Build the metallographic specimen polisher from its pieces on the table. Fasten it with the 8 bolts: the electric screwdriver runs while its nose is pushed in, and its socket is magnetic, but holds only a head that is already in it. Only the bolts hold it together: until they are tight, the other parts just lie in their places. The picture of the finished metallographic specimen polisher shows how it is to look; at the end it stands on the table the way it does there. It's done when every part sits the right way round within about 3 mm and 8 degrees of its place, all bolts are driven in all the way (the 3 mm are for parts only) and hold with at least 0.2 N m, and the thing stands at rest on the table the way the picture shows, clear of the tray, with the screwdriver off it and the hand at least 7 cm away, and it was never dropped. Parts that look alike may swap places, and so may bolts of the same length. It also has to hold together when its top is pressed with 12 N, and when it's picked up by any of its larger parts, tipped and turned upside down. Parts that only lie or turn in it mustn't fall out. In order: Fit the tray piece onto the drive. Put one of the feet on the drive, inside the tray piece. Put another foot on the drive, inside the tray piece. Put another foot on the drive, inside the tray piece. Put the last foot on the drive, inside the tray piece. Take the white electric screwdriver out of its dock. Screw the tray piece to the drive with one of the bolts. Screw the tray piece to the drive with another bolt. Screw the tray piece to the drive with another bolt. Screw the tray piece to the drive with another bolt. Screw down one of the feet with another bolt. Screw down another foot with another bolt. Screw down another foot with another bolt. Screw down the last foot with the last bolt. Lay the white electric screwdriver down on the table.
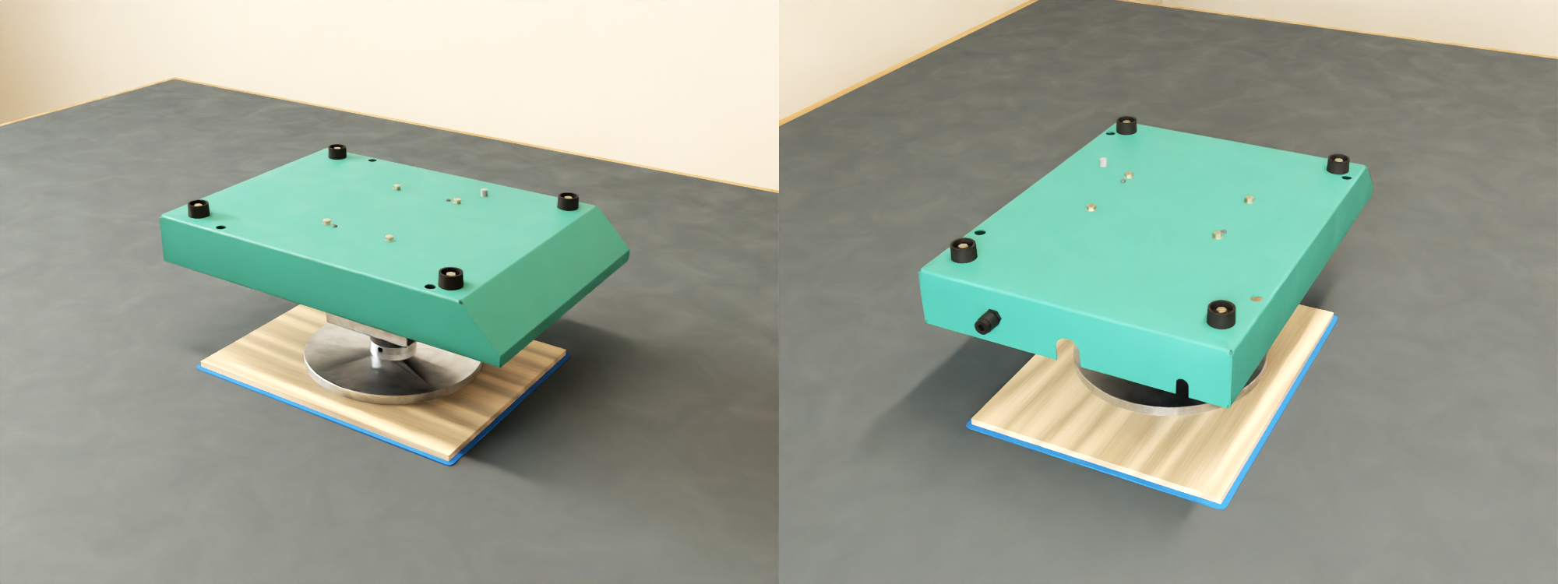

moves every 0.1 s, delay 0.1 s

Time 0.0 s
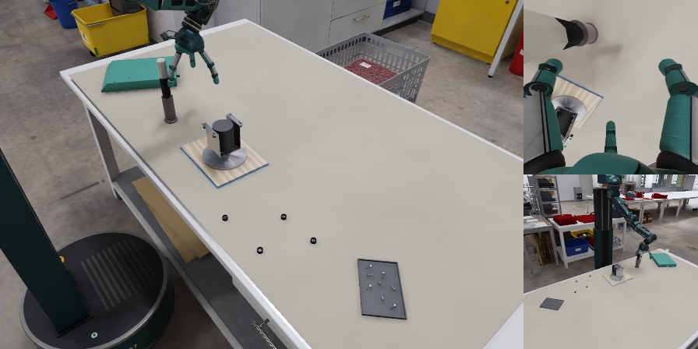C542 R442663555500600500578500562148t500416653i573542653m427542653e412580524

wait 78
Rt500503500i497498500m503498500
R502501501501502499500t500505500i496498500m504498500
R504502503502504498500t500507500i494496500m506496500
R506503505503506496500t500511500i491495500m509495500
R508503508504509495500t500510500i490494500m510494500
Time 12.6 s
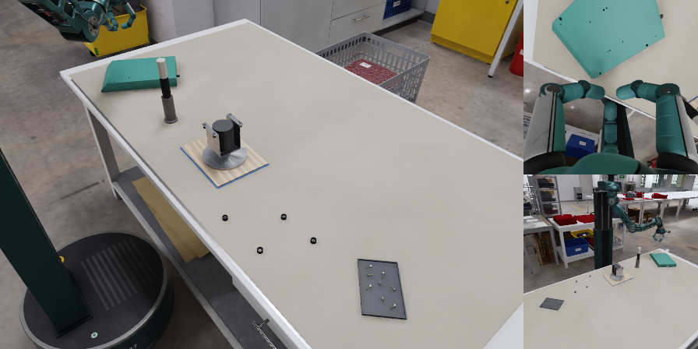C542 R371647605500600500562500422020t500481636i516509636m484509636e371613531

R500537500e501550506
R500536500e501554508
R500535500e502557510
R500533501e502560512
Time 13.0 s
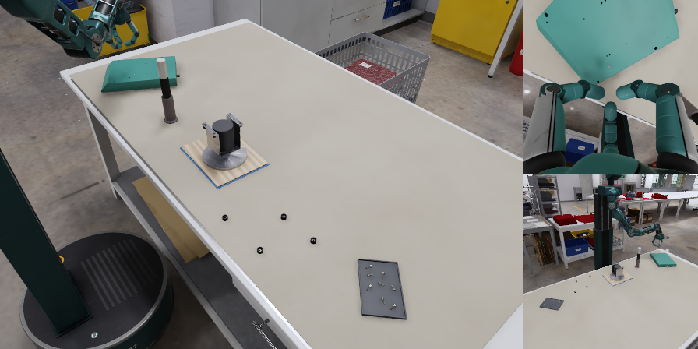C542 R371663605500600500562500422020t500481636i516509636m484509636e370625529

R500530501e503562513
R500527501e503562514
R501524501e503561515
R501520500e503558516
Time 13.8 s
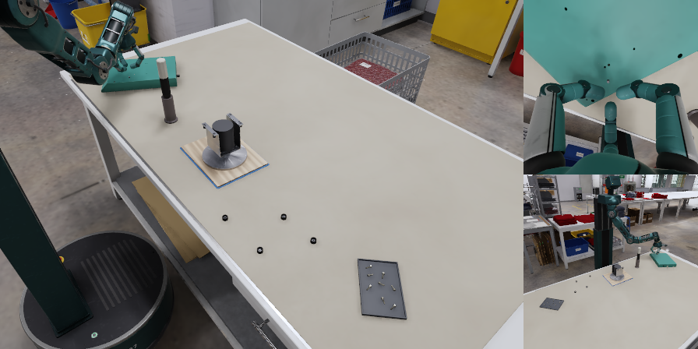C542 R371684605500600501562501422020t500481636i516509636m484509636e370645528

Re502522511
Re501515508
hold
hold
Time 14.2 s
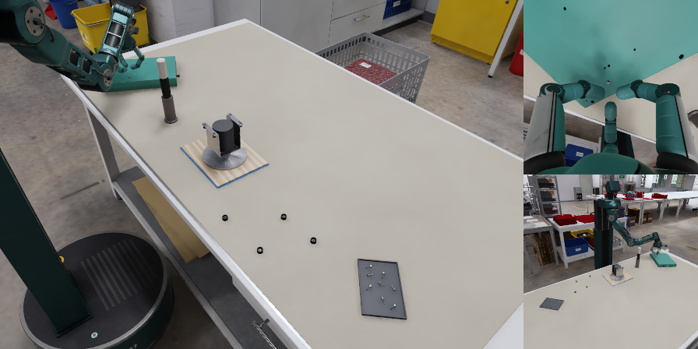C542 R371684605500600500562500422020t500481636i516509636m484509636e371653531

R500500500
hold
hold
hold
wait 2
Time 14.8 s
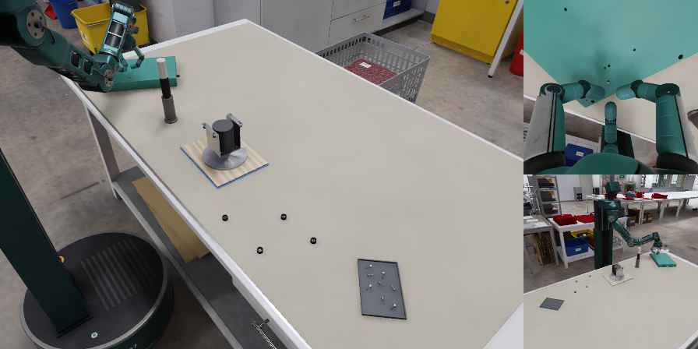C542 R371684605500600500562500422020t500481636i516509636m484509636e371653532

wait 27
R500501500
R499502501
R499504501
R499506501
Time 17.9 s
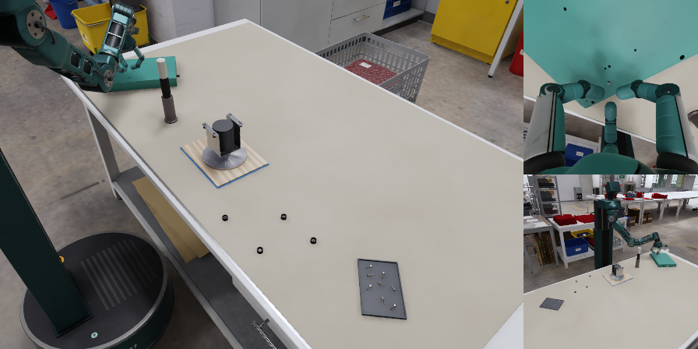C542 R371684605500600500562500422020t500481636i516509636m484509636e371653532

R499508501
R499509500
R499508500
R499506500
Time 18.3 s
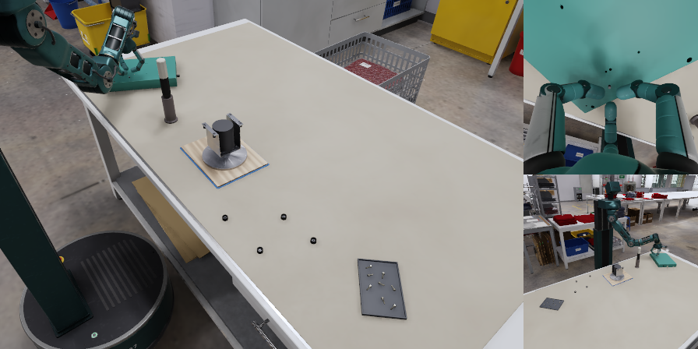C542 R370688605500600500562500422020t500481636i516509636m484509636e370653531

hold
R500501500
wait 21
R500501500
R500506500
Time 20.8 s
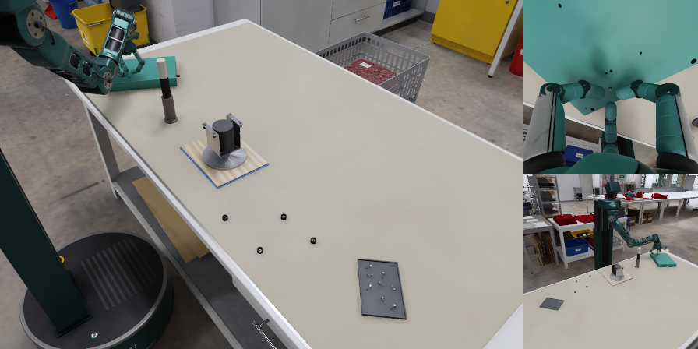C542 R370689605500600500562500422020t500481636i516509636m484509636e370654531

R500510500
R500510500
R500508500
R500506500
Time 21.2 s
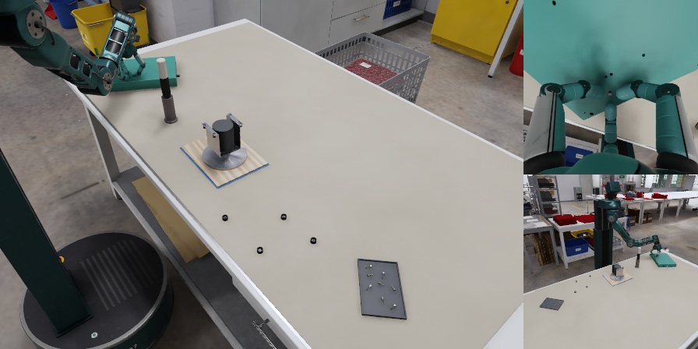C542 R370693605500600500562500422020t500481636i516509636m484509636e370655530

R499504500t500504500i497498500m503498500
Rt500503499i496498498m504498498
R500502499t500509494i488493492m512493492
R500502500t500516489i480489483m520489483
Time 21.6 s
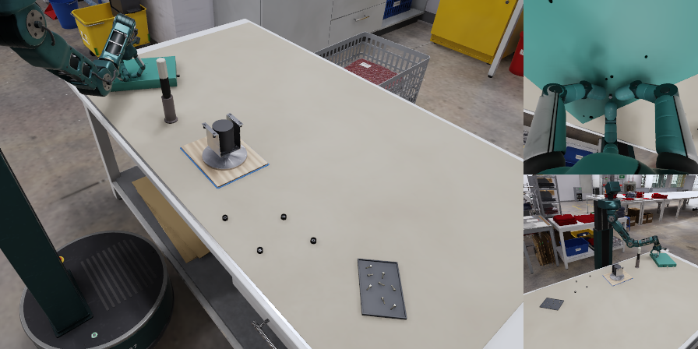C542 R370694605500600500562500422015t500484636i513508636m487508636e370655529

Rt500517488i479488481m520488481
R500497500t500513491i482490484m517490485
R500498500m518490484
Rt500514490i482489482
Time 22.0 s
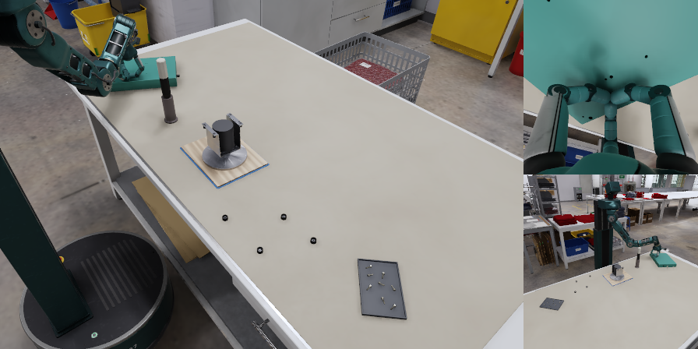C542 R370694605500600500562500422001t500490633i507504633m493504632e370655529

Rt500514489m518490482
hold
Ri481489480
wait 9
R500500498
R500500495
R500500489
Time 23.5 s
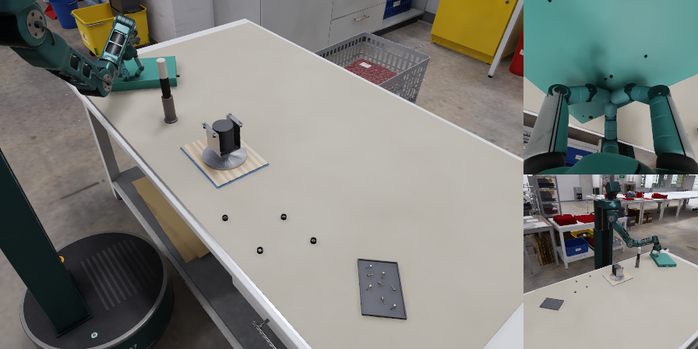C542 R370694605500600500562500422000t500491633i507504633m493504633e370655529

R500500482
R500500476m518490481
R500501473
R501500474
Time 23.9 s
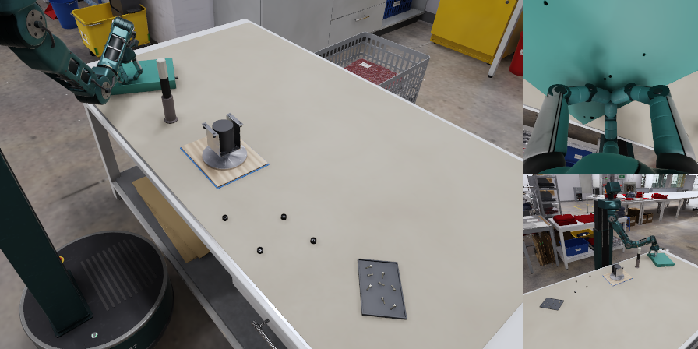C542 R370694598500600500563500422000t500491633i507504633m493504633e369659524

R501500476
R501500482
R501500487
R501500492
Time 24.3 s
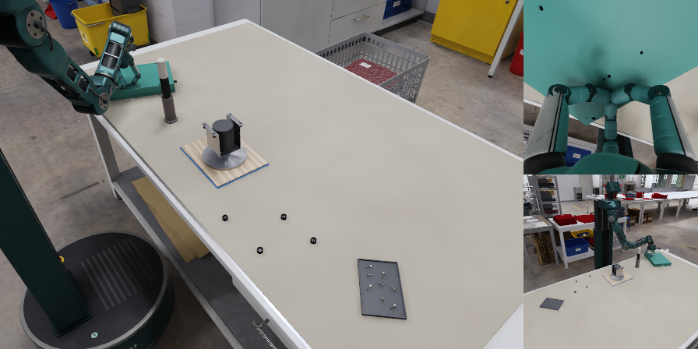C542 R371694589500600500562500422000t500491633i507504633m493504633e369664517

Rt500513490i482490481m517490482
R500502499t500506495i490495492m509495492
R500501499t500499500i499500500m501500500
R500499500i501500500m499500500
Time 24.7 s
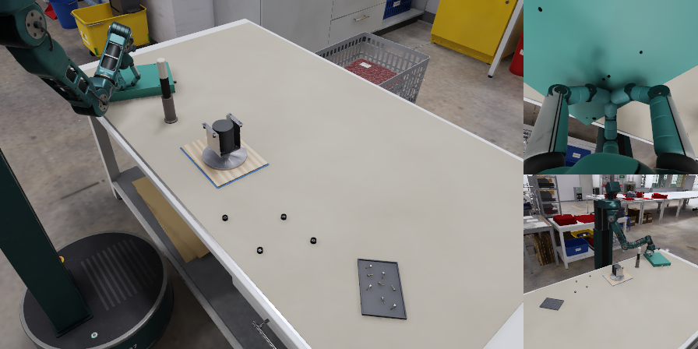C542 R371694588500600500562500422001t500491633i507504634m493504633e369664515

R500497501i499500500m499500500
R500492501i501500500
R500486501t500493501i507504501m493504501
R500480500t500491502i509505502m491505502
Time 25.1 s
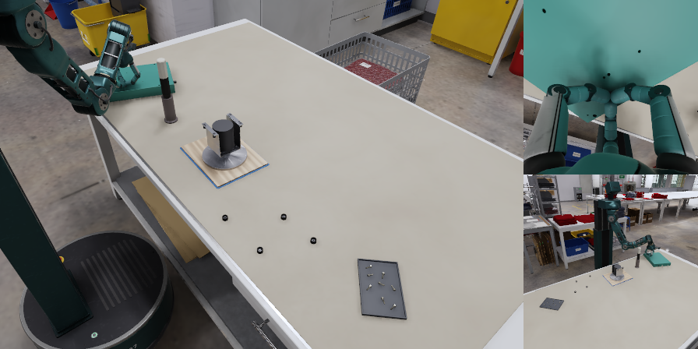C542 R371692588500600500563500422003t500489633i508505634m492505633e369664516

R500474500t500492502m492505503
R500478501t500496502i505503502
R500490500
Rm499501501
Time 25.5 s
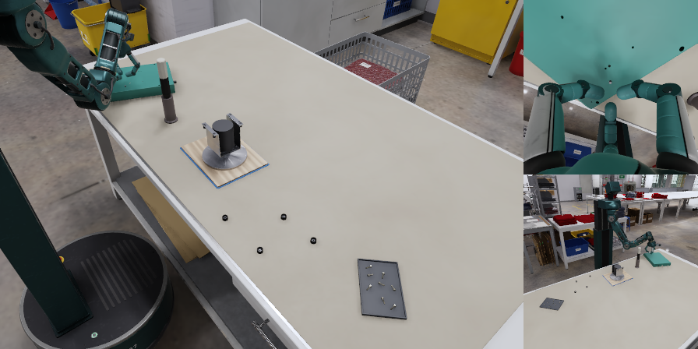C542 R371683588500600500562500422022t500480636i517510636m484509636e370662520

R500500500
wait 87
Rt500497502i502501502m497502502
Rt500484512i514508512m486508512
Rt500462518i534519518m466520518
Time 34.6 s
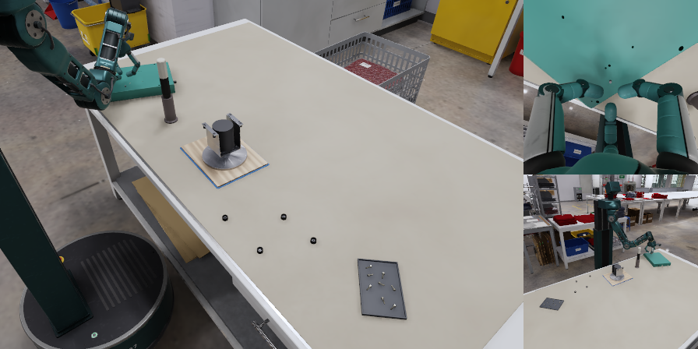C542 R371683588500600500562500422027t500478638i519511638m481511638e370661520

Rt500451513i547527513m453527513
Rt500456503i541524503m459524503
Rt500473497
Rt500487498
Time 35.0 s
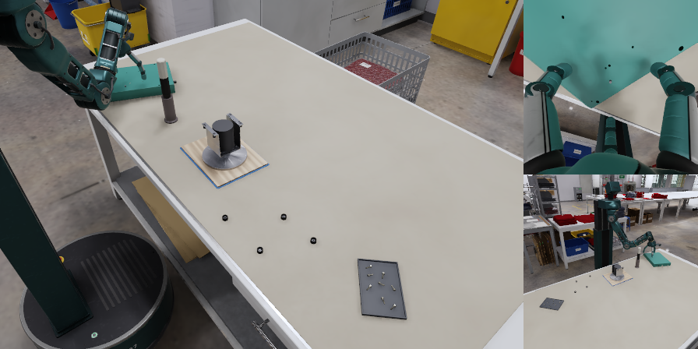C542 R371683588500600500562500422139t500423654i568539654m432539654e370661520

hold
Rt500499500
hold
hold
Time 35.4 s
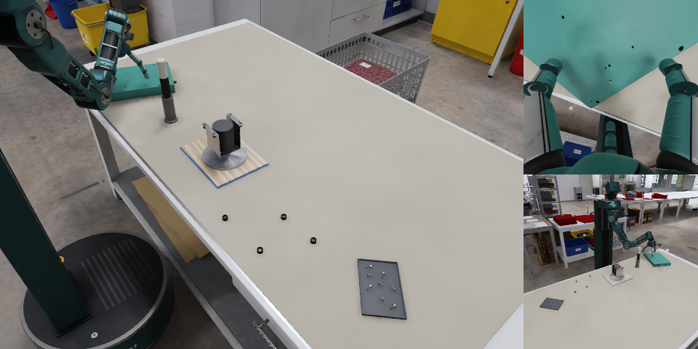C542 R371683588500600500562500422148t500416652i573542652m427542653e370661520

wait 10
R500500500500500499500
R501499501501498498500
R503499502502496497500
R506499504503494494500
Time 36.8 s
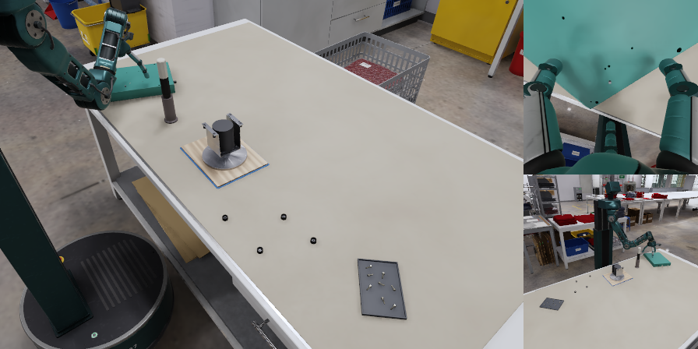C542 R371683588502600501564500423148t500416652i573542652m427542653e370661520

R509499505503492492500
R511498507504490490500
R512498509505488488500
R513498509505487488500
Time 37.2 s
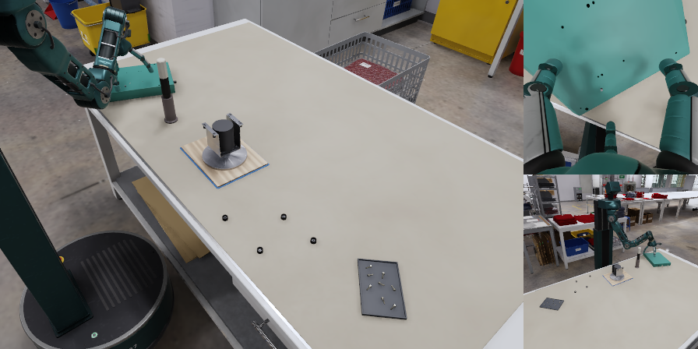C542 R376682591514599508573495432148t500416652i573542652m427542653e369661521

R513497509504486488500
R513496509504486487500
R512496508504487487500
R511496508504487487500
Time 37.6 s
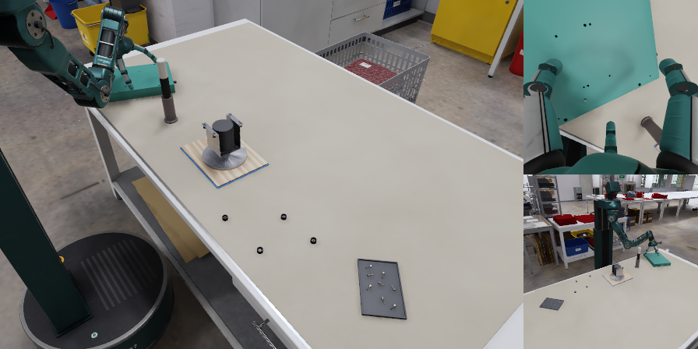C542 R382680595530594519584484448148t500416652i573542652m427542652e369660522

R510495509504486488500
R510494509504486488500
R510493509504486487500
R510494509503486487500
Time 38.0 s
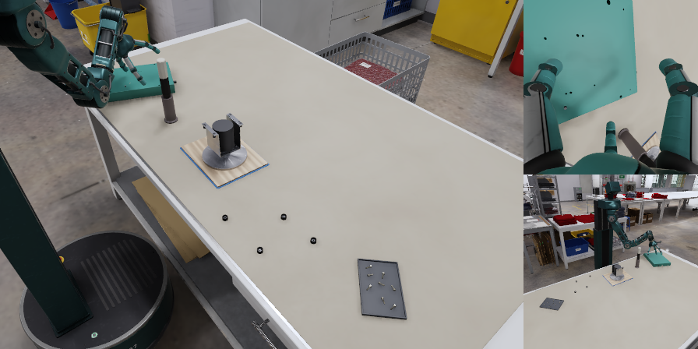C542 R387678600541585532589470465148t500416652i573542652m427542652e368661522

R509494509502486488500
R509494509502486488500
R508493508502486488500
R507493507502486487500
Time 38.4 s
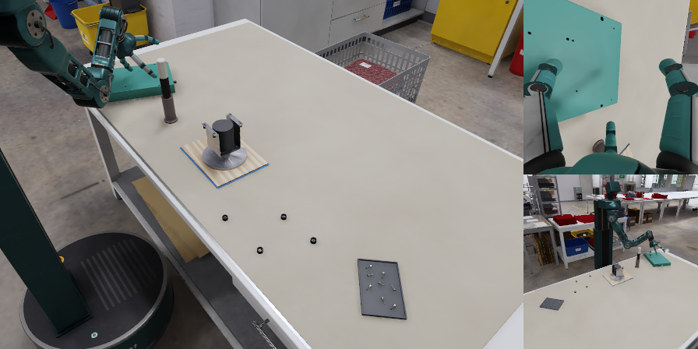C542 R391675604548575544587454483148t500416652i573542652m427542652e368661522

R506494508502486487500
R505495508502486488500
R505495508502486488500
R504494507501485488500
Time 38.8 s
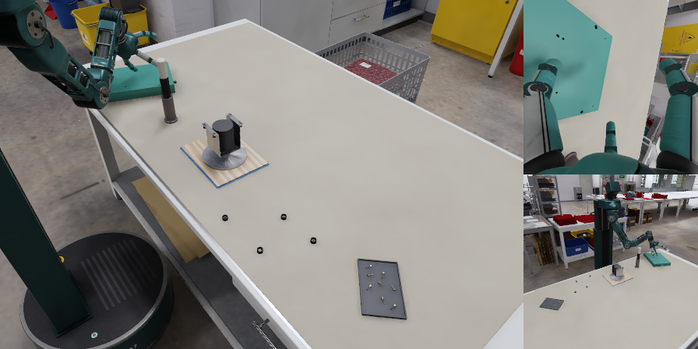C542 R393672608550564557579439499148t500416652i573542652m427542652e368661521

R503494507500485488500
R502494507500486488500
R502495506500486488500
R501496506500486488500
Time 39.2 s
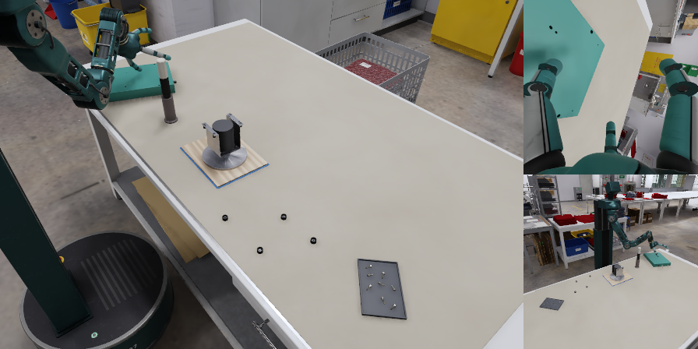C542 R394669611547555569565425515148t500416652i573542652m427542652e368661521

R501496505500486488500
R500497505499485488500
R500497505499485488500
R500497504499486488500
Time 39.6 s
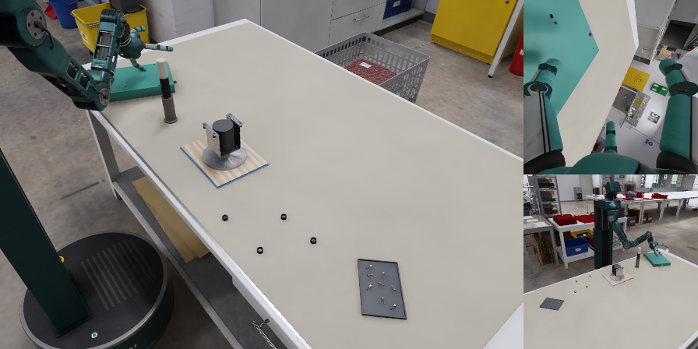C542 R394667614540548578545415528148t500416652i573542652m427542652e369662520

R499497503498486488500
R498498503498485488500
R498499502498485488500
R498499501497485489500
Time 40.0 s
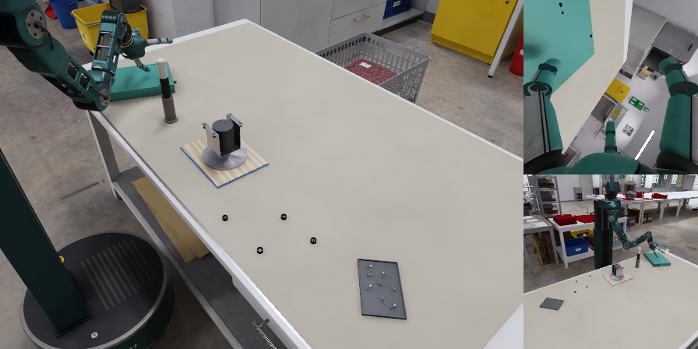C542 R394666616530543585522410538148t500416652i573542652m427542652e369662519

R497499501497485489500
R497500501497486489500
R497501500496486489500
R497501499496486489500
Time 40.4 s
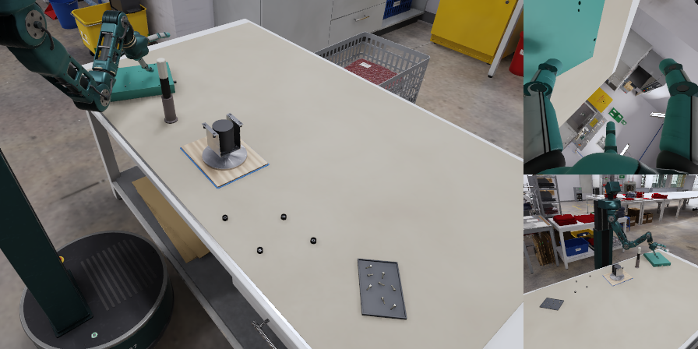C542 R392666616518543588497410544148t500416652i573542652m427542652e369662519

R497502498496485489500
R497502498495485489500
R498503497495486489500
R498504496495486489500
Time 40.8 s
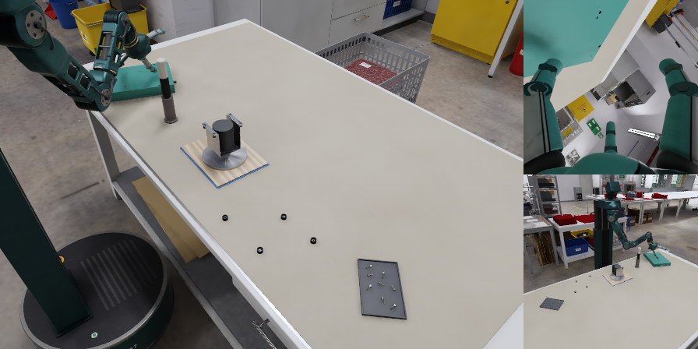C542 R390667615505548588472416547148t500416652i573542652m427542652e370662519

R498504495494485489500
R498504495494485490500
R498505494494486490500
R498505493494486490500
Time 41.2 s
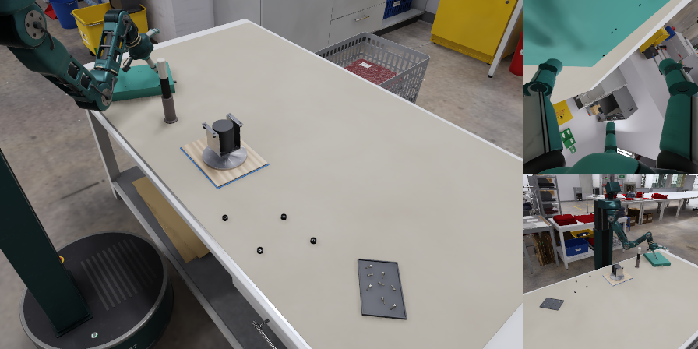C542 R389669613494555583449427545148t500416652i573542652m427542652e371662520

R498505493493485490500
R499505492493485490500
R499505491493486490500
R499506490493486490500
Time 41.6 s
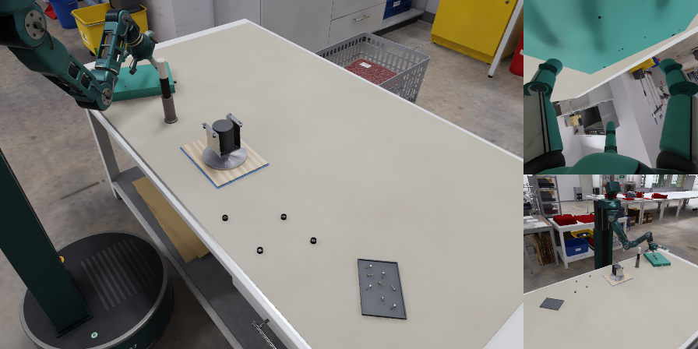C542 R388672609485565575429440538148t500416652i573542652m427542652e371661520

R499506489492486490500
R500506489492486490500
R500505489492486490500
R501505487491486491500
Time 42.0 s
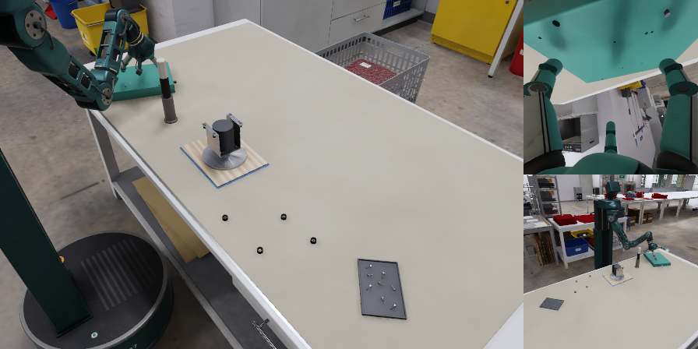C542 R388675604481575563414456527148t500416652i573542652m427542652e371661520

R501506486491486491500
R502506486491487491500
R502506485490487491500
R502506484489487491500
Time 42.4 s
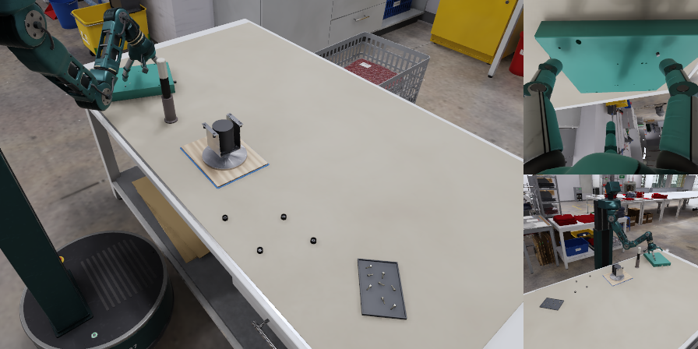C542 R389678598481586548405472513148t500416652i573542652m427542652e371661520

R502506483489487492500
R503506482489487493500
R503507483489487493500
R502508485490489494500
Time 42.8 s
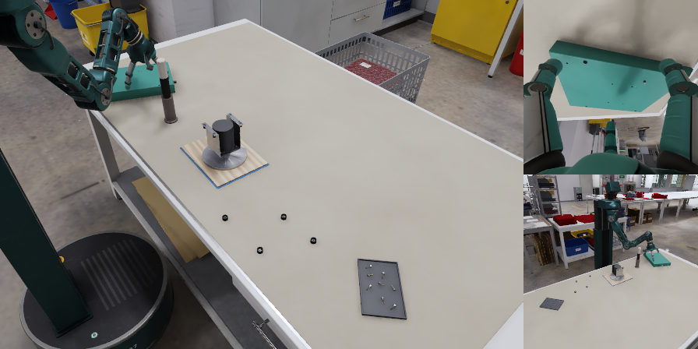C542 R390681589484594529401484497148t500416652i573542652m427542652e370662520

R501508488492492495500
R500508491494494497500
R500507494495495498500
R500506497
